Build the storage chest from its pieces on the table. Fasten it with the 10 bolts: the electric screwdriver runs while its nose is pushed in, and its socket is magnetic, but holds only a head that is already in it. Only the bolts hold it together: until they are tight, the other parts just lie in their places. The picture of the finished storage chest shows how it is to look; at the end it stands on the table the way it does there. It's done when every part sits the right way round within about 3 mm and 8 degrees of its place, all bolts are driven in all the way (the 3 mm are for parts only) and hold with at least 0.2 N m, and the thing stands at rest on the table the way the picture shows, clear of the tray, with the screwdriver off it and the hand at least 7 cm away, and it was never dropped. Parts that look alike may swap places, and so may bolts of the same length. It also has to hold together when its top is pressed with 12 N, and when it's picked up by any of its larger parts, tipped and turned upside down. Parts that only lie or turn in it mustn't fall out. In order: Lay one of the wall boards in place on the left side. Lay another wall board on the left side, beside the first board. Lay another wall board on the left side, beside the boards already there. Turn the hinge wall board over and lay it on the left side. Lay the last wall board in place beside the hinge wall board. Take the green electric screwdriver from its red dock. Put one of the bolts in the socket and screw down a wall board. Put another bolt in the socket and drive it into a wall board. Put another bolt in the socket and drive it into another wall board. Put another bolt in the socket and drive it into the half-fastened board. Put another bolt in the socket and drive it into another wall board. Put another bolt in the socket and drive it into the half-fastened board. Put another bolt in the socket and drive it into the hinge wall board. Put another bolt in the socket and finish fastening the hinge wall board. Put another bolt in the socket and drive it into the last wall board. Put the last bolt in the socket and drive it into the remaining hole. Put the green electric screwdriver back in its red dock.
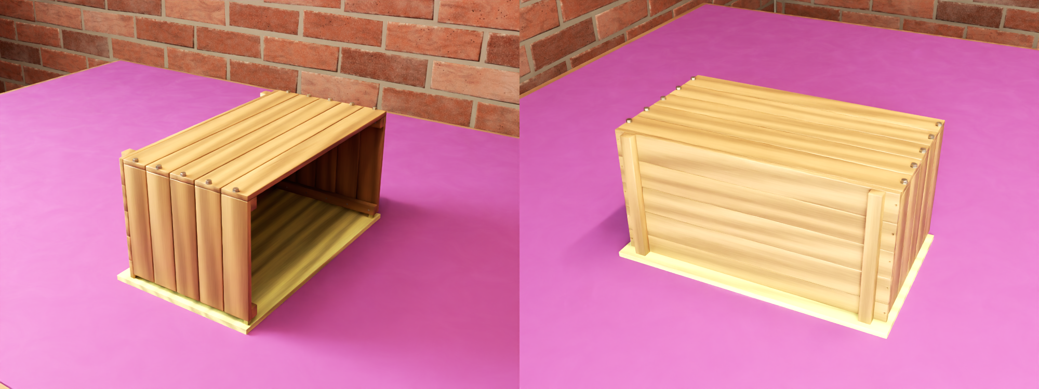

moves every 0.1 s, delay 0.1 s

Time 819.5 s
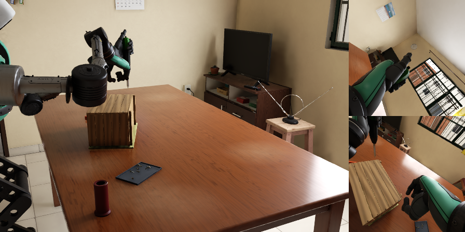C518 R441575592486597518580500560000t517536606i519558608m506543574r490540566l479539559e440553487 L454545671596474509513515402000t567405578i521462583m505471572r489470572l471456576e342602617

L501506500
hold
hold
hold
hold
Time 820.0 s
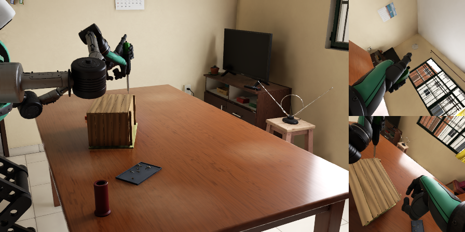C518 R439574594492599513581499559000t517536606i519558608m506543574r490540566l479539559e439550492 L454549672596474510514515402000t567405578i521462583m505471572r489470572l471456576e343604614

hold
hold
L500499499
hold
hold
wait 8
